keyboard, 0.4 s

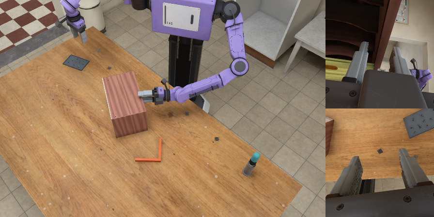R -451 1036 1227, 0 100 0, -77 0 64, 60. L -120 1186 935, -100 -2 -9, 2 -100 0, 38. Base. Camera 2122, 0 81 59, 100 0 0

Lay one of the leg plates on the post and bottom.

L> d31 r21 w1 k4
